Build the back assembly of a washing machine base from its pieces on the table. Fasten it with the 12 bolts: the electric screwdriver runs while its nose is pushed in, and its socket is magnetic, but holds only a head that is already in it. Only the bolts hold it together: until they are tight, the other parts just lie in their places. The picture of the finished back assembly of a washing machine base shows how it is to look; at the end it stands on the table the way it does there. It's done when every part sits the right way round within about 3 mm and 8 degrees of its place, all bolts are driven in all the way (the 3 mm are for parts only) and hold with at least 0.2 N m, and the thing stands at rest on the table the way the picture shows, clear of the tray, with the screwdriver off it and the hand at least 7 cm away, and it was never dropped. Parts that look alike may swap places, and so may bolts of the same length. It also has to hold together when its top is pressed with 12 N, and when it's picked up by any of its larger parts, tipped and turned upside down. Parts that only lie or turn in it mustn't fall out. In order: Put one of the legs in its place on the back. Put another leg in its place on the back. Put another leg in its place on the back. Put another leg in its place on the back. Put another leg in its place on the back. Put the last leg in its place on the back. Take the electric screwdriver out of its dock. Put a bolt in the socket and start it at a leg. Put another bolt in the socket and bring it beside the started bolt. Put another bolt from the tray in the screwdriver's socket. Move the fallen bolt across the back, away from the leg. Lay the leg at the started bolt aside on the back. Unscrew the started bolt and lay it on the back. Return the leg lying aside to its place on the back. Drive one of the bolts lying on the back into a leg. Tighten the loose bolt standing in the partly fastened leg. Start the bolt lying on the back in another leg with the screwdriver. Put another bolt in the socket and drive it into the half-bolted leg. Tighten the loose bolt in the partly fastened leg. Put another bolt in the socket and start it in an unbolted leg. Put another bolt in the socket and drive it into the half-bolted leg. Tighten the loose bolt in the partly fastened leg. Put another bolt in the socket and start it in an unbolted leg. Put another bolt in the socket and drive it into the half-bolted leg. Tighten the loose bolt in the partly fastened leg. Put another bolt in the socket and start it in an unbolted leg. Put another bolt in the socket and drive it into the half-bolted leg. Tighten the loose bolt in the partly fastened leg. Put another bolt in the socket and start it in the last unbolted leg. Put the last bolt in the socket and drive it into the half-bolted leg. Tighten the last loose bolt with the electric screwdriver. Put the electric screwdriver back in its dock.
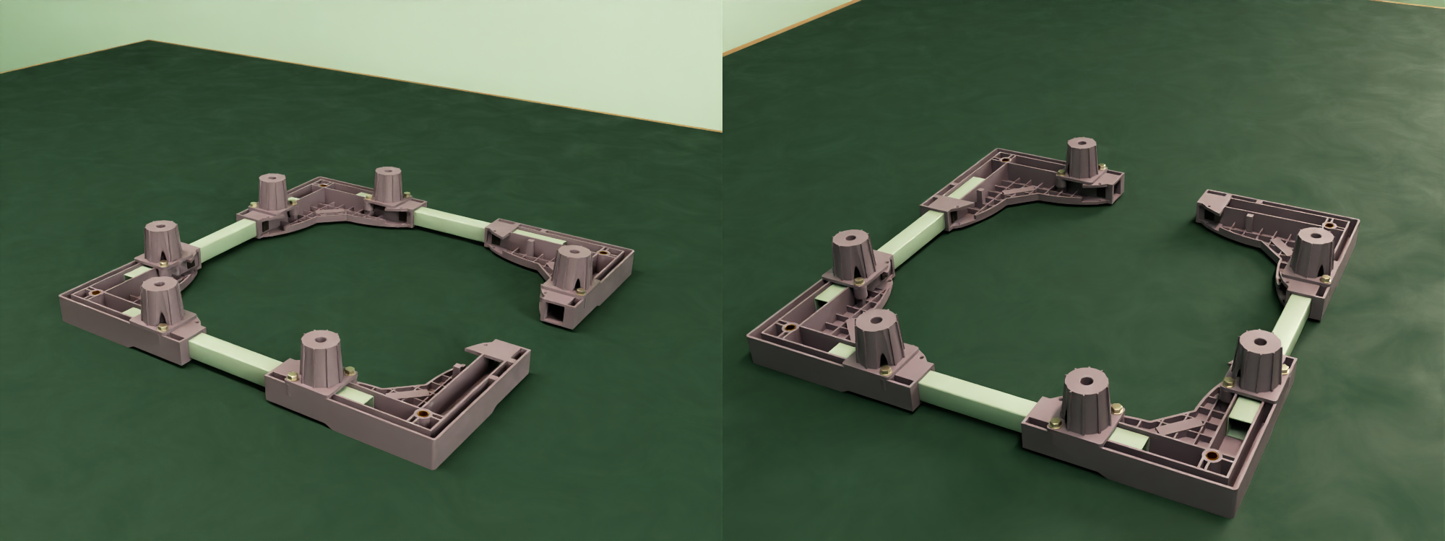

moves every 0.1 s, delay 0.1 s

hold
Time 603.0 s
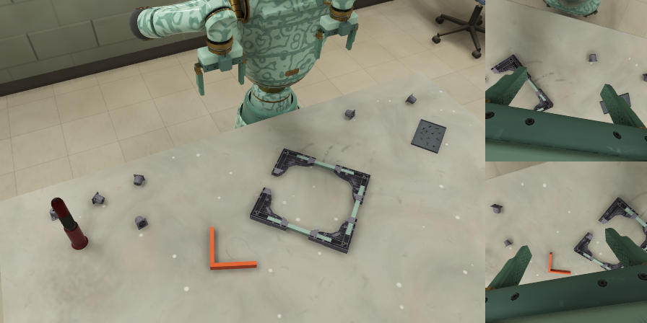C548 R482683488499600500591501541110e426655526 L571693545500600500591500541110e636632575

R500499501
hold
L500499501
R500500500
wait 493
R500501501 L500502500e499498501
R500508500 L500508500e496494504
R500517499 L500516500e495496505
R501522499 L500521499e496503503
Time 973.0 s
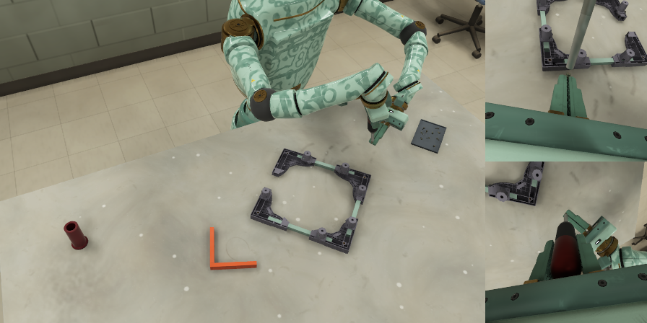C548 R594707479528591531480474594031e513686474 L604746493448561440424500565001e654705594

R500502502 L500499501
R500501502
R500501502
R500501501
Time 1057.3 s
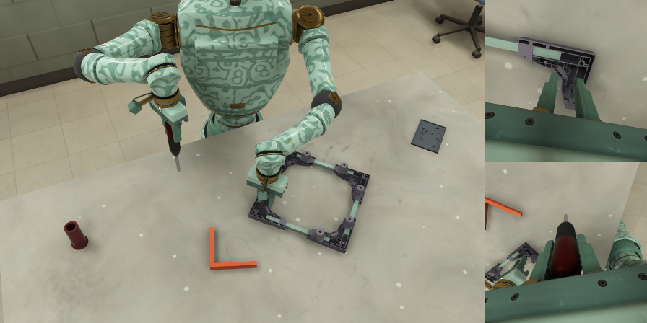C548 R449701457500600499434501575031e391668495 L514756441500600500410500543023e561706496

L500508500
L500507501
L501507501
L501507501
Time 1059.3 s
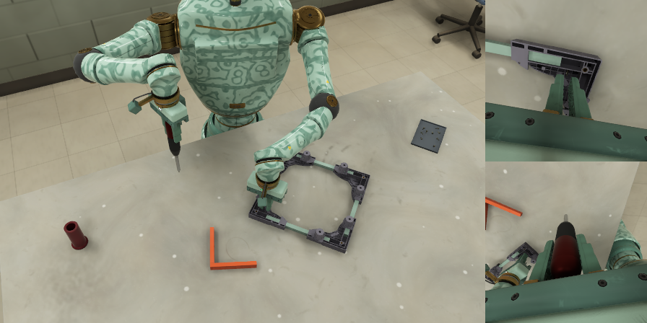C548 R449701457500600499434501575031e391668495 L515763441501600500410501543009e560709497

L500502500
L500502501499500500500
L500502501
L500503501500500500500
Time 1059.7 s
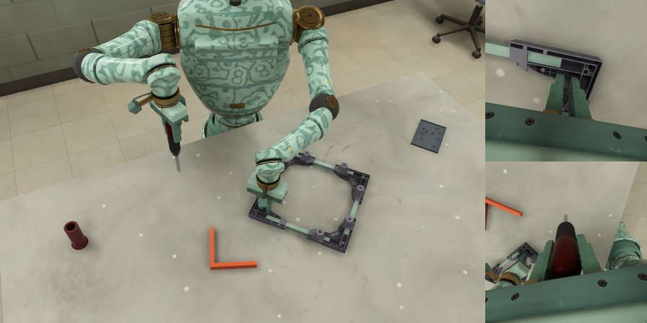C548 R449701457500600499434501575031e391668495 L514764441500600500410501543009e560710497

L500503501
L500503501
L500502501
L500502501
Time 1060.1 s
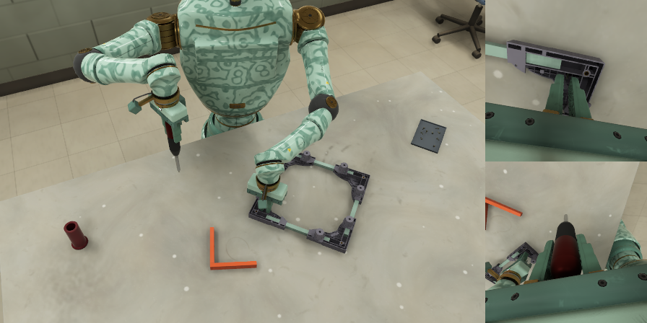C548 R449701457500600499434501575031e391668495 L515766441500600500410500543009e559710497

L500502501
L500502501
L500502501
L500499501
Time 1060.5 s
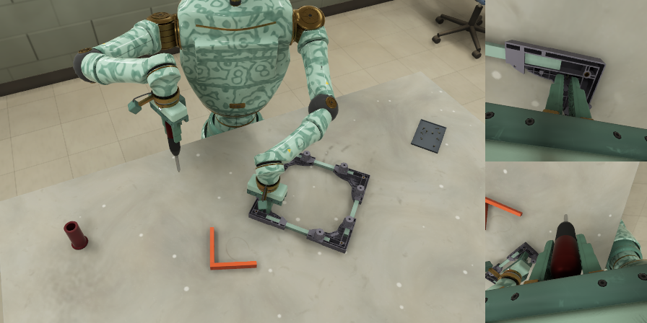C548 R449701457500600499434501575031e391668495 L515766441500600500410500543009e559711497

hold
hold
L500499500
hold
hold
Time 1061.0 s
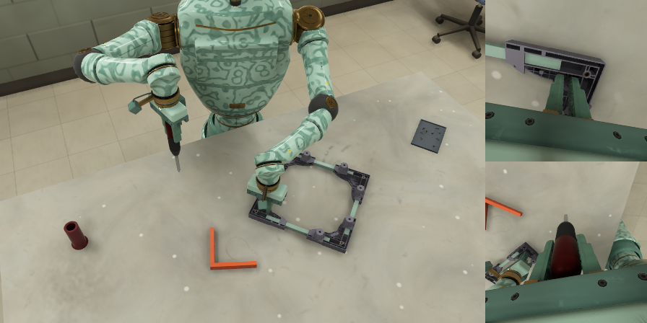C548 R449701457500600499434501575031e391668495 L515766441500600500410500543009e559711497

hold
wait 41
L500500501500500500491
hold
hold
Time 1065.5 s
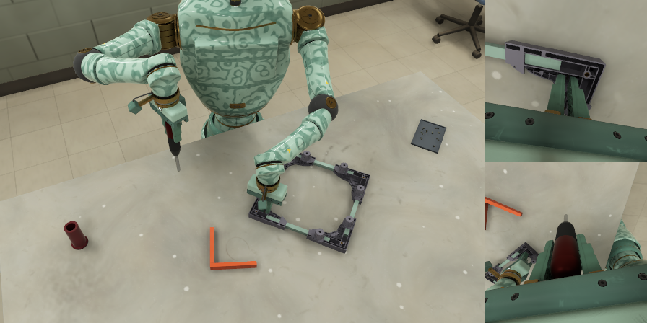C548 R449701457500600499434501575031e391668495 L514766441500600500410500543000e559711497

hold
hold
hold
hold
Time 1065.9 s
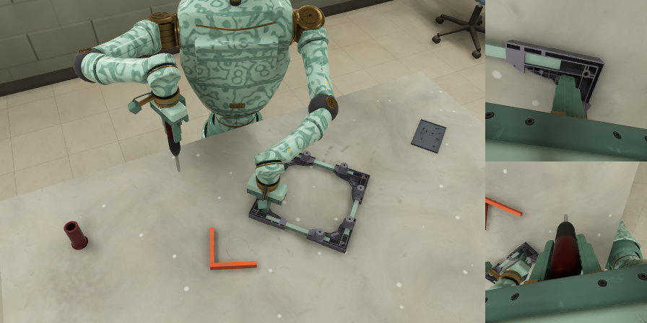C548 R449701457500600499434501575031e391669495 L514766441500600500410500543000e559711497

hold
hold
hold
hold
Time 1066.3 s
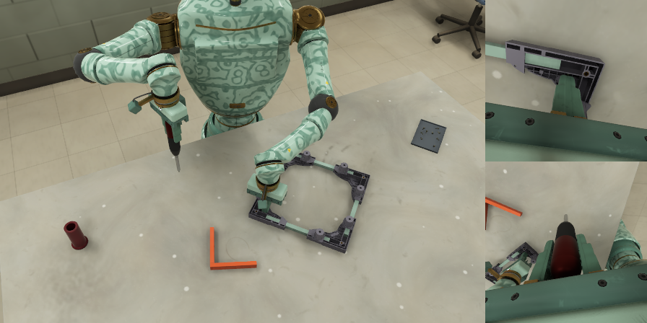C548 R449701457500600499434501575031e391668495 L514766441500600500410500543000e559711497

hold
hold
hold
hold
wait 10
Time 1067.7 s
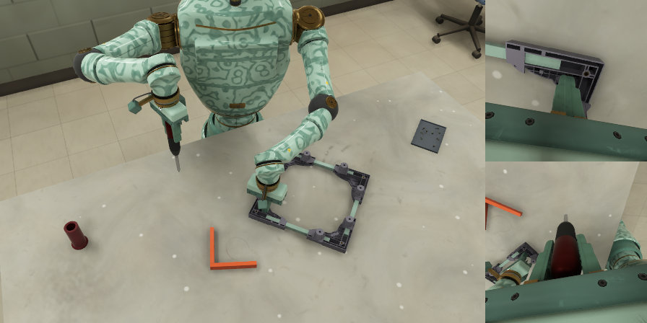C548 R449701457500600499434501575031e391668495 L514766441500600500410500543000e559711497

hold
hold
hold
hold
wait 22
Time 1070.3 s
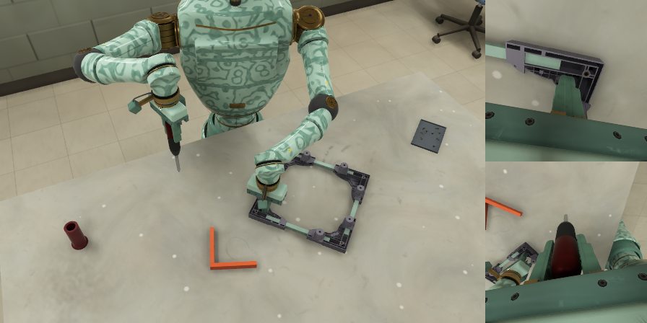C548 R449701457500600499434501575031e391668495 L514766441500600500410500543000e559711497

hold
hold
hold
hold
hold
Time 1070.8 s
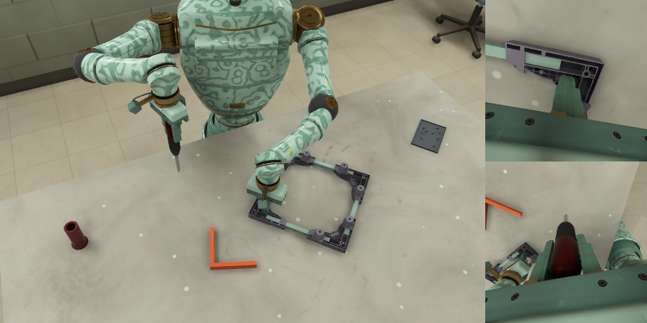C548 R449701457500600499434501575031e391668495 L514766441500600500410500543000e559711497

hold
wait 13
L500501501
L500500500
hold
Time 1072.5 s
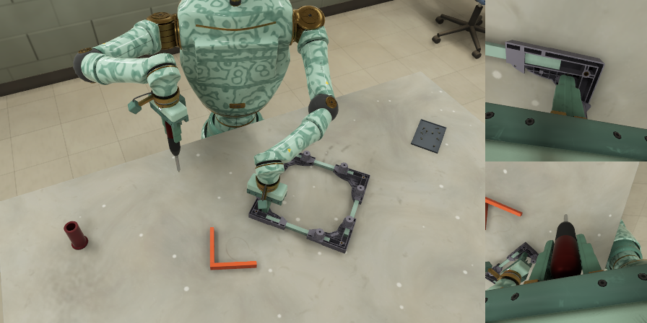C548 R449701457500600499434501575031e391668495 L514766441500600500410500543000e559711497

hold
L500499501
L500498501
hold
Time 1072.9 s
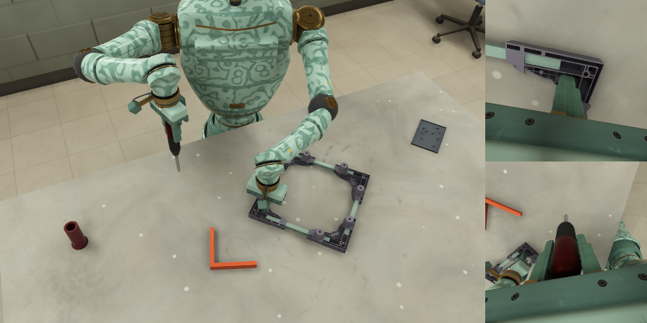C548 R449701457500600499434501575031e391668495 L514766441500600500410500543000e559711497

L501498501
L501497501
hold
hold
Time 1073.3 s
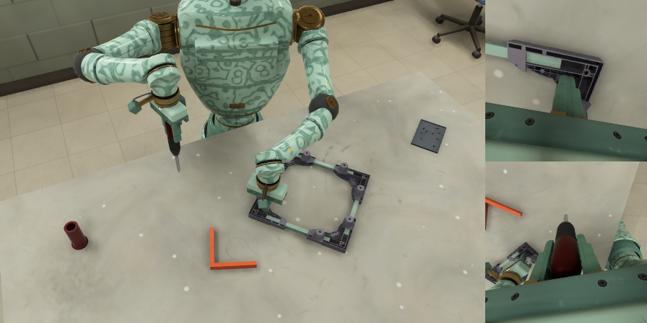C548 R449701457500600499434501575031e391668495 L515765441500600500410500543000e560710497

hold
hold
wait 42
L500499501500500500514
L500499501500500500509
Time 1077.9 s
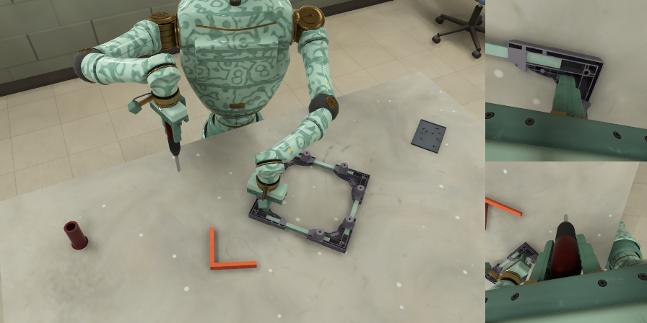C548 R449701457500600499434501575031e391668495 L515765441500600500410500543000e560710497

hold
hold
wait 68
L499500500
hold
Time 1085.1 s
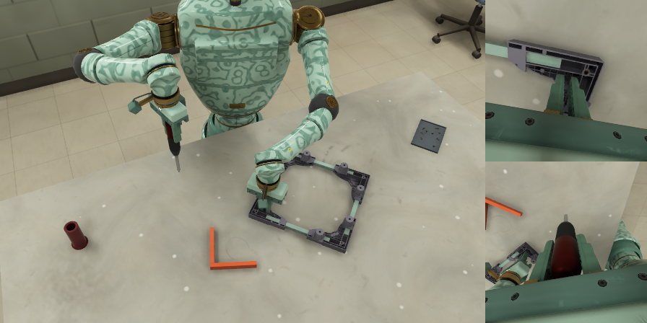C548 R449701457500600499434501575031e391668495 L515765441500600500410500543008e560710497

L499501501
hold
L500502501
L500502501
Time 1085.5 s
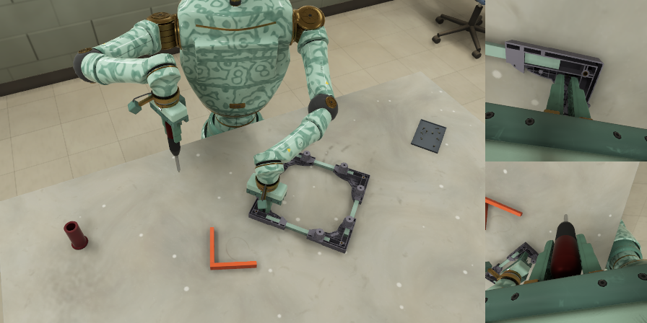C548 R449701457500600499434501575031e391668495 L514766441500600500410500543008e559711497

hold
L500501500
L500502500
L500499501
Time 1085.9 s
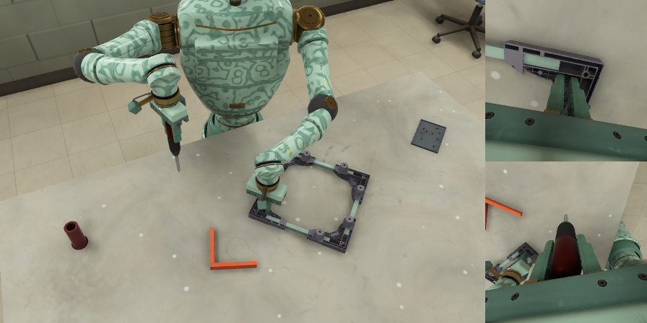C548 R449701457500600499434501575031e391668495 L514766441501600500410500543008e559711497

hold
hold
hold
hold
hold
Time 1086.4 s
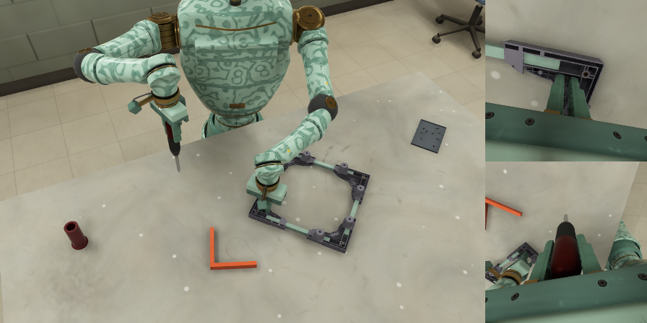C548 R449701457500600499434501575031e391668495 L514766441501600500410500543008e559711497

hold
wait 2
L500499500500500500497
hold
hold
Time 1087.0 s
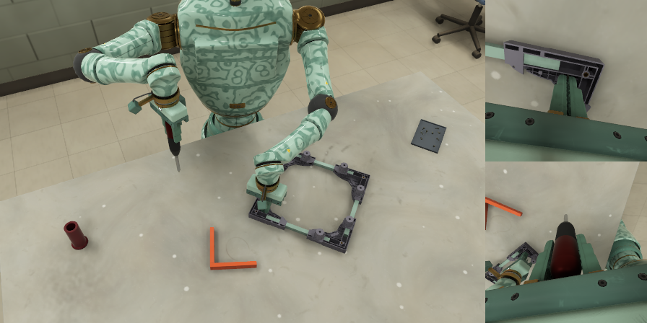C548 R449701457500600499434501575031e391668495 L514766441500600500410500543003e559711497

hold
hold
L500500501500500500496
hold
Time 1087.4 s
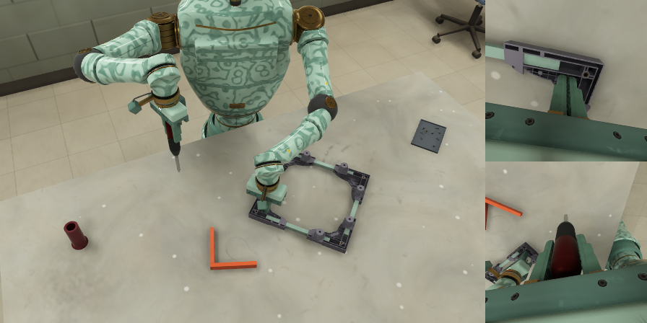C548 R449701457500600499434501575031e391668495 L514766441500600500410500543002e559711497

hold
L500499501499500500509
hold
L500499501500500500500
hold
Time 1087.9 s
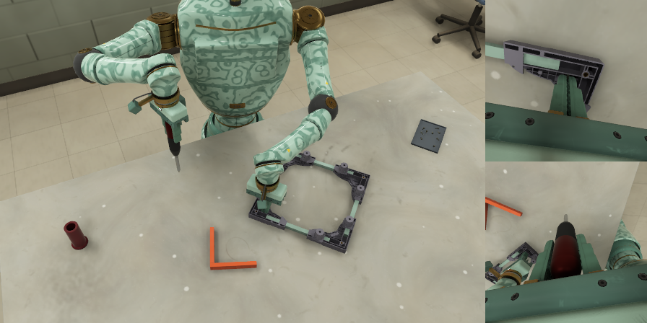C548 R449701457500600499434501575031e391668495 L514766441501600500410501543002e559711497

hold
hold
hold
hold
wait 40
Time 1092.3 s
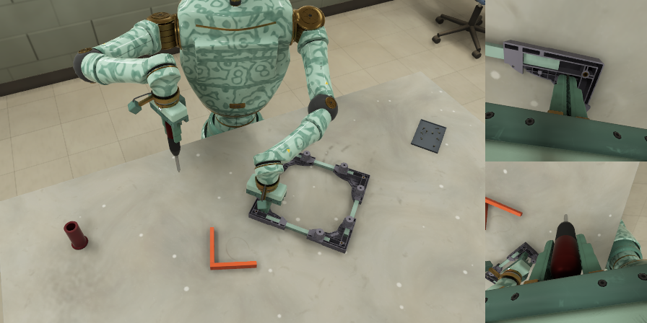C548 R449701457500600499434501575031e391668495 L514766441501600500410501543002e559711497

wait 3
L500499500
L500498500
L500497501
L500497501
L500497501
L500497501
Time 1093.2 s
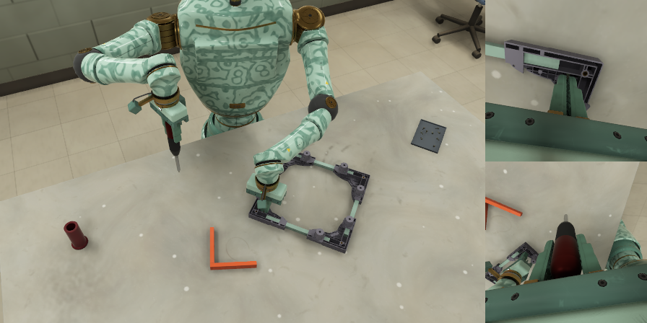C548 R449701457500600499434501575031e391668495 L514766441501600500410501543002e559711497

L500497501
L501496501
hold
hold
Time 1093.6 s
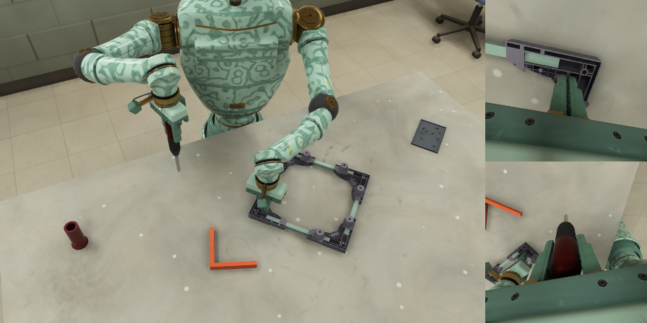C548 R449701457500600499434501575031e391668495 L514764441501600500410501543002e560710497

L500499501
hold
hold
hold
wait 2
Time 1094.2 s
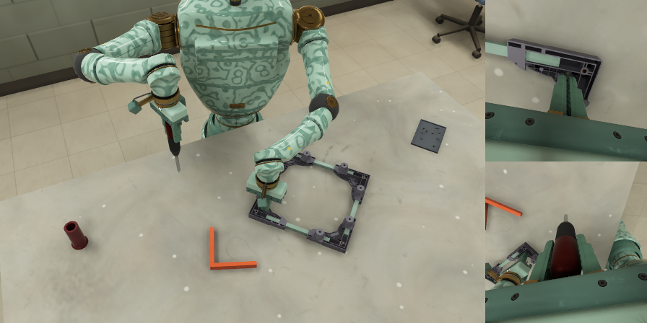C548 R449701457500600499434501575031e391668495 L514764441501600500410501543002e560710497

hold
hold
hold
hold
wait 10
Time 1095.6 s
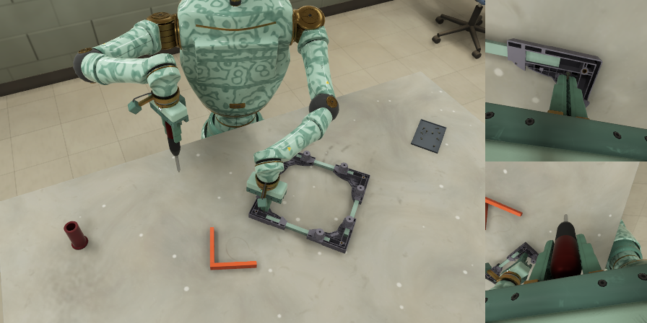C548 R449701457500600499434501575031e391668495 L514764441501600500410501543002e560710497

hold
hold
hold
hold
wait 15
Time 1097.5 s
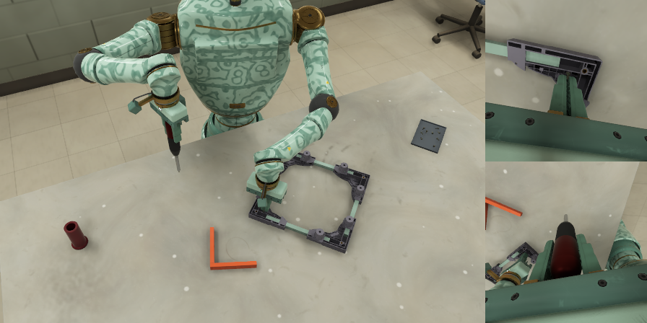C548 R449701457500600499434501575031e391668495 L514764441501600500410501543002e560710497

hold
hold
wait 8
L500499501
L501499502
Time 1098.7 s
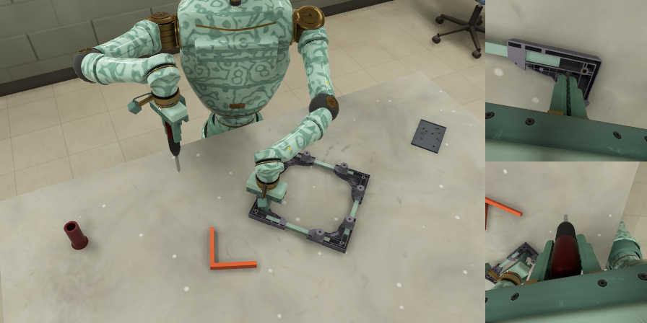C548 R449701457500600499434501575031e391668495 L514764441501600500410501543002e560710497

L504498504
L506498505
L509499505
L512499505
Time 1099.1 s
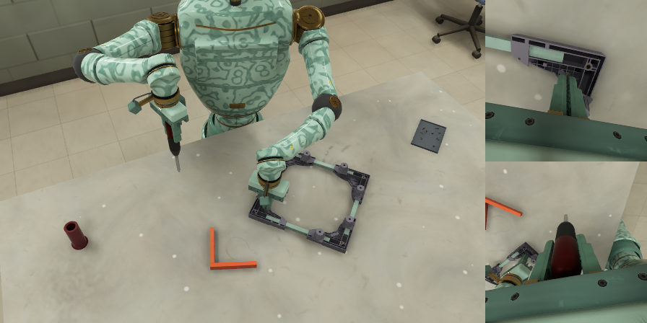C548 R449701457500600499434501575031e391668495 L516764443501600500410501543002e562711498

L514499504
L515499503
L515499504
L514499505
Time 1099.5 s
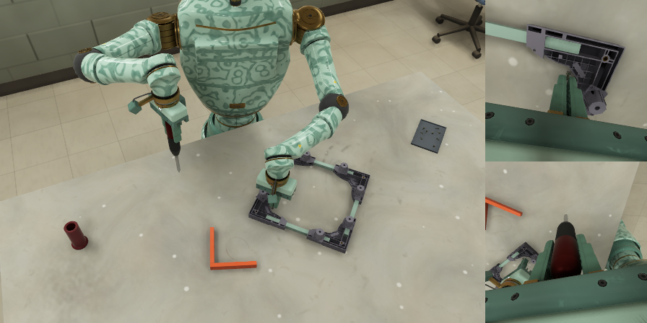C548 R449701457500600499434501575031e391668495 L522764444501600500410501543002e568711499

L514500505
L515500504
L515499504
L514499504
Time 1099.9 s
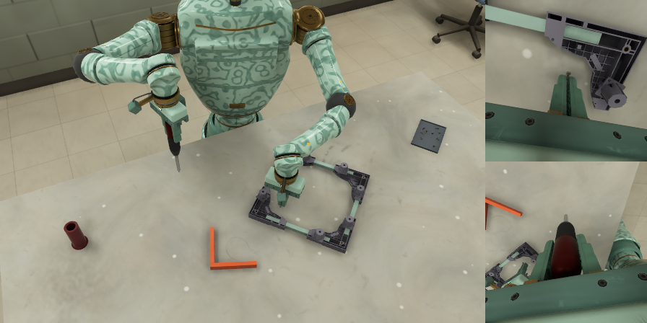C548 R449701457500600499434501575031e391668495 L529764446501600500410501543002e574712501

L514500504
L514499504
L513500504
L510501504
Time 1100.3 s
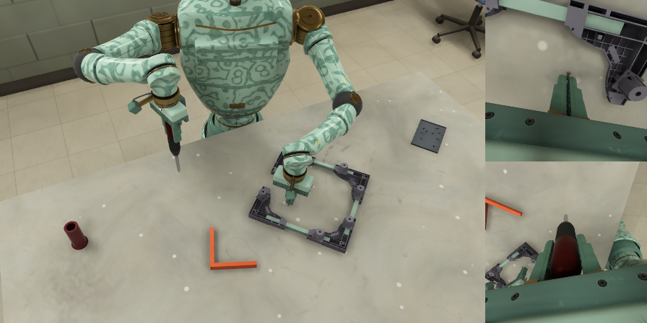C548 R449701457500600499434501575031e391668495 L535764447500600500410501543002e579712503

L506503502
L503505501
L502506501
L501506500
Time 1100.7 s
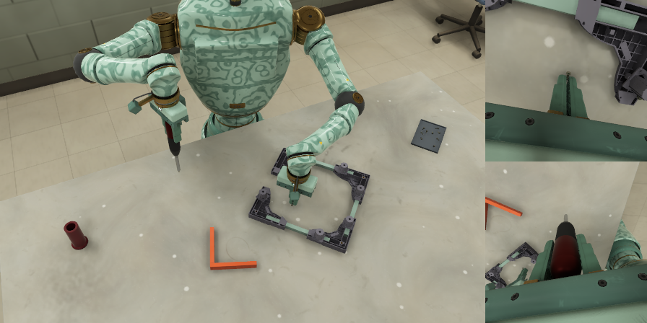C548 R449701457500600499434501575031e391668495 L537766448500600500410500543002e581713505

L500504500
L500502501
L500501501
L500501500
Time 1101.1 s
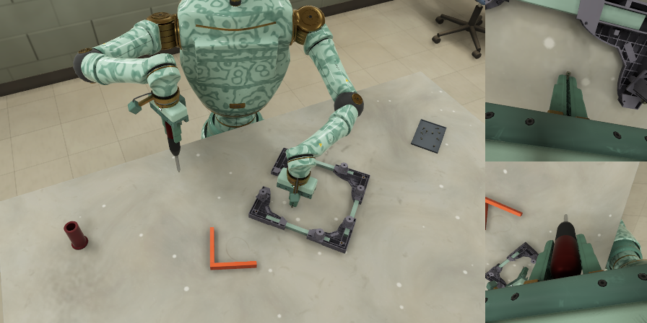C548 R449701457500600499434501575031e391668495 L537768448501600500410501543002e581714505

hold
hold
hold
hold
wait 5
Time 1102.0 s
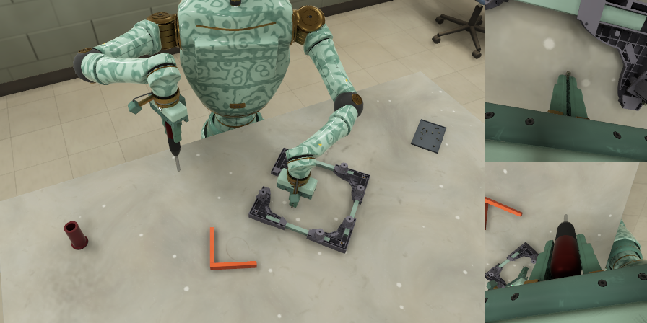C548 R449701457500600499434501575031e391668495 L537768448501600500410501543002e581714505

hold
L500499501500500500514
L500499501500500500508
hold
hold
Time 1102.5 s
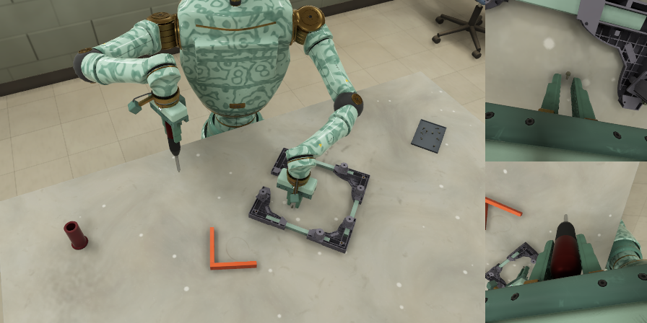C548 R449701457500600499434501575031e391668495 L537768448501600500410501543010e581714505

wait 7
L500498501
L500497500
L501494500
L500490501
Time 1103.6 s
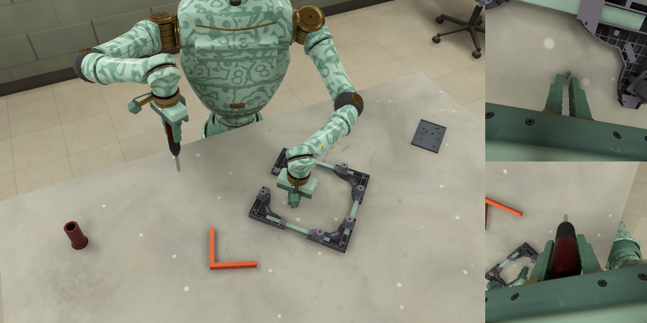C548 R449701457500600499434501575031e391668495 L537768448501600500410501543010e581714505

L500484501
L500480501500501500505
L497477502
L493476502500502500507
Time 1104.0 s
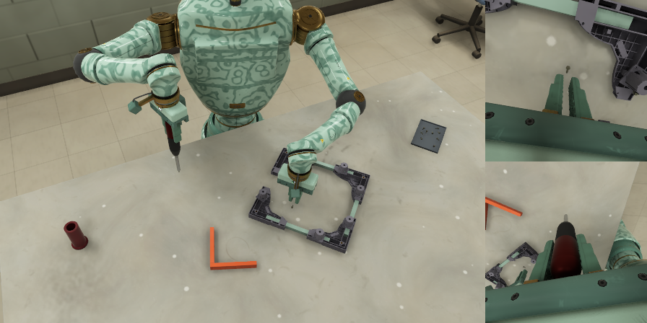C548 R449701457500600499434501575031e391668495 L537761448500600500410500543015e582711504

L485479503500504500500
L477483505500507500517
L469487507500510500500
L464490508500512500512
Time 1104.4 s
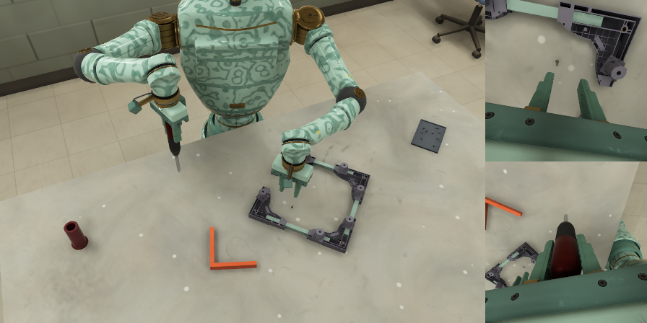C548 R449701457500600499434501575031e391668495 L531752449500600500413501549039e580706501

L465491508500511500500
L469492507501509500505
L478494505500507500500
L486496503500504500500
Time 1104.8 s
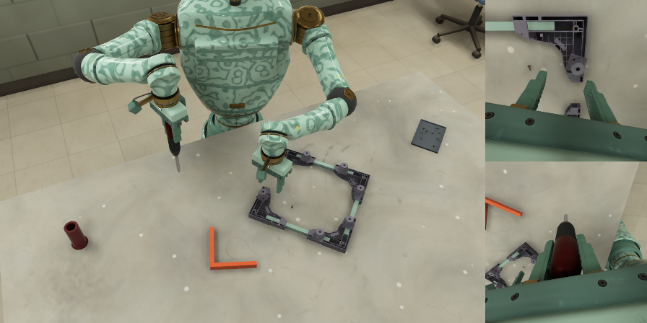C548 R449701457500600499434501575031e391668495 L516749452501600500422500562056e571704497

L494498501
hold
hold
hold
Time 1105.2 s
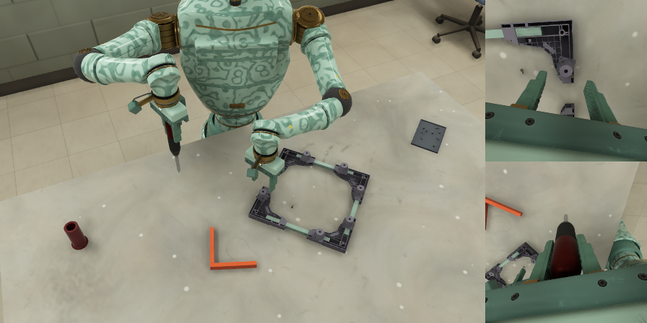C548 R449701457500600499434501575031e391668495 L513748452501600500424500565056e568704496

hold
hold
hold
hold
L500499501
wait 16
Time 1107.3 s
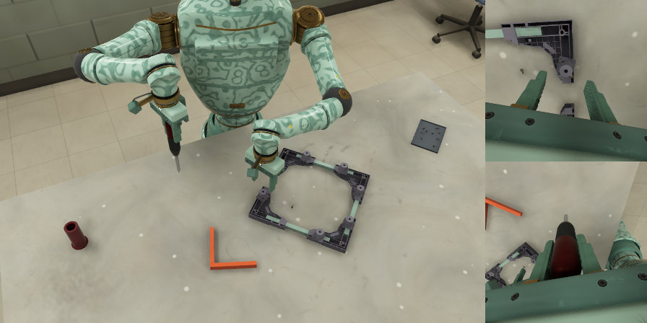C548 R449701457500600499434501575031e391668495 L513748452501600500424500565056e568704496

hold
hold
hold
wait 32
L500500501500501500503
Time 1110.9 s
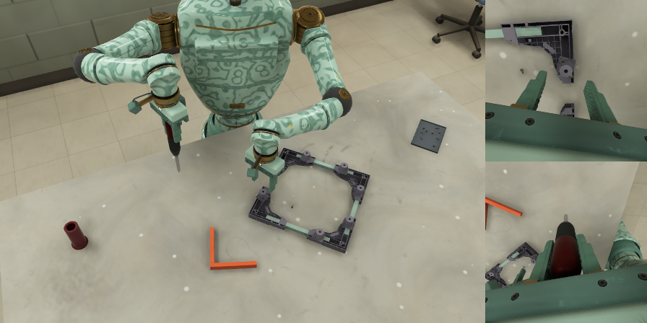C548 R449701457500600499434501575031e391668495 L513748452501600500424500565056e568704496

L500502500
L500505500500500500492
L500509500
L500513500
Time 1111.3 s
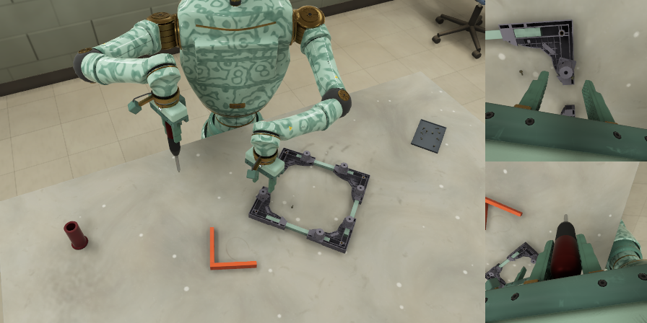C548 R449701457500600499434501575031e391668495 L513750452501600500424500565051e568704497

L500515501
L500516501
L500516501
L500515502499501500503
